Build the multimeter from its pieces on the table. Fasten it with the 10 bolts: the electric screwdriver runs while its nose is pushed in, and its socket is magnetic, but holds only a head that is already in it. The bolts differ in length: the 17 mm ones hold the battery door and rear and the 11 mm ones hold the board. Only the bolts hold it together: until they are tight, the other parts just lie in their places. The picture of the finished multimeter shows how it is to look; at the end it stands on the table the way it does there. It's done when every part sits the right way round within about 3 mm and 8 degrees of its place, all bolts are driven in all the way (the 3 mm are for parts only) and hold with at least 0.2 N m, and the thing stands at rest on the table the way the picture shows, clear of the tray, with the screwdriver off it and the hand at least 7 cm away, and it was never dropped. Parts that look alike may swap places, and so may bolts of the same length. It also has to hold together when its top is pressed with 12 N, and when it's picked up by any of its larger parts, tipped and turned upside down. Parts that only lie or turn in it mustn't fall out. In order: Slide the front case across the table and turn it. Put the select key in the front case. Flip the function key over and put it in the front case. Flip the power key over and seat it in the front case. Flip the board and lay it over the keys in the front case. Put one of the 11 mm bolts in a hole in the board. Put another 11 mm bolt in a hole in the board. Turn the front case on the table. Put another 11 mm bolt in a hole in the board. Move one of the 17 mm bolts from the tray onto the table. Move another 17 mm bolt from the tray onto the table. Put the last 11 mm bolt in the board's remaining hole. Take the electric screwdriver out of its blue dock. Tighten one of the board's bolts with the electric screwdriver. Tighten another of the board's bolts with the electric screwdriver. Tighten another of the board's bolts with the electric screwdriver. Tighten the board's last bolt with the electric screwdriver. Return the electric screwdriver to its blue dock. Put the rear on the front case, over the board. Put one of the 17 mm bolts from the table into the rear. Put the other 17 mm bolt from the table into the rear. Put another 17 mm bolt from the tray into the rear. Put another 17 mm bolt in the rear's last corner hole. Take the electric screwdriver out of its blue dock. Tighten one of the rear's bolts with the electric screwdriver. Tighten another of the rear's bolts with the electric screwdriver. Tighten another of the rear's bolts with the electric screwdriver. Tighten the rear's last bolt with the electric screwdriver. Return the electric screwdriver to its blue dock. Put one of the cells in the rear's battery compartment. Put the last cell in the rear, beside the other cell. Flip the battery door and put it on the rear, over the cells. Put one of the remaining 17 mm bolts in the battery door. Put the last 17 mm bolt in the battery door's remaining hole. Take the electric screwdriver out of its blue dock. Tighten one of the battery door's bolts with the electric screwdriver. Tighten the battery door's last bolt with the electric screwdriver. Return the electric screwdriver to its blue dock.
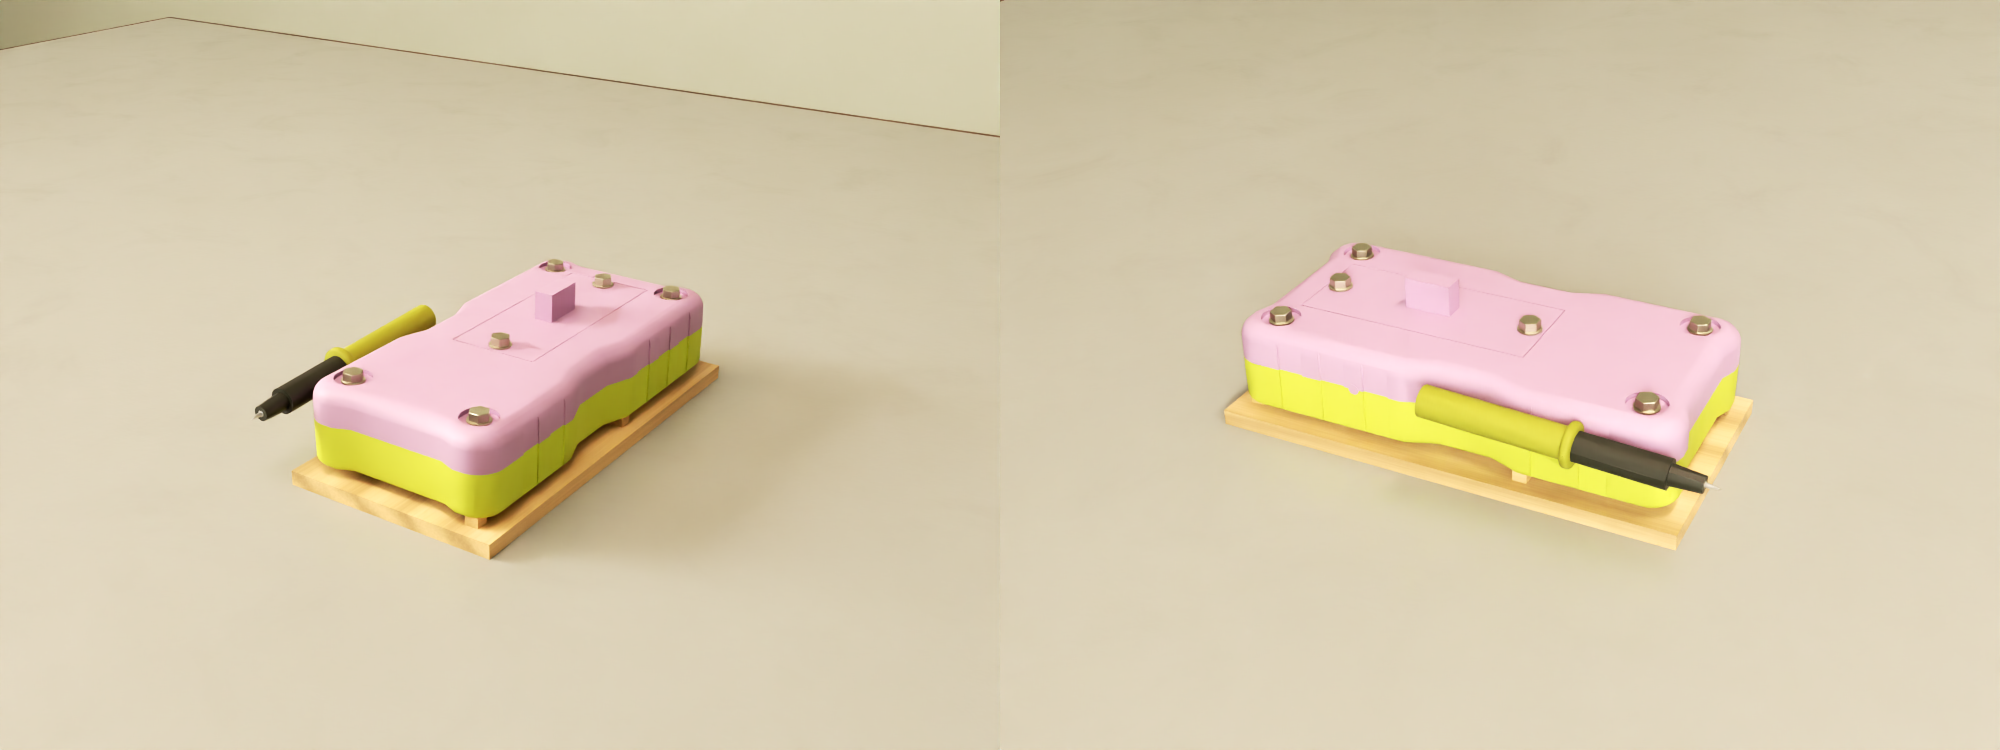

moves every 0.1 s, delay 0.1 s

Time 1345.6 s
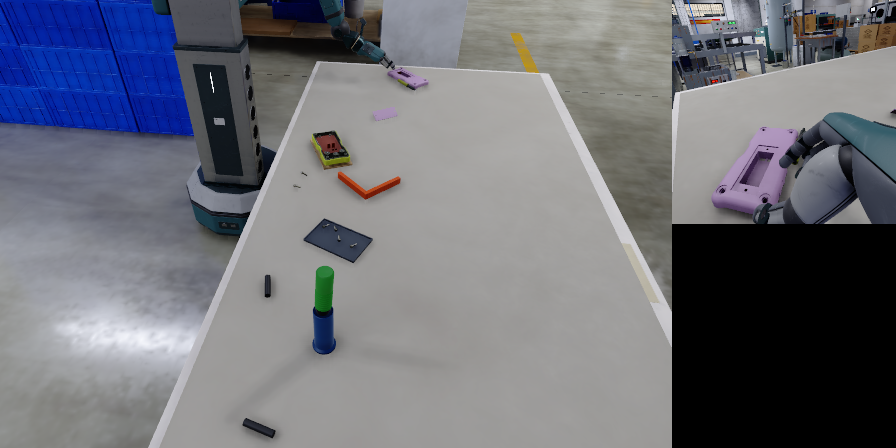C541 R556684708561570537552499415030t515516624i515578626m506543575e467572722

R499497478496500505500
R499495467494499508500
R498495460493499510500
R499495456493498511500
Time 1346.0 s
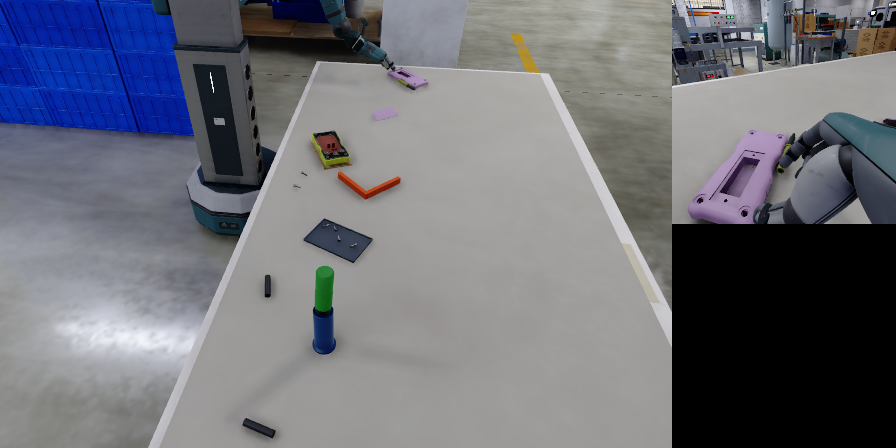C541 R556683700557575533553498415030t515516624i515578626m506543575e465570719

R498495455493498511500
R498495458494498511500
R499495463495498510500
R499496476
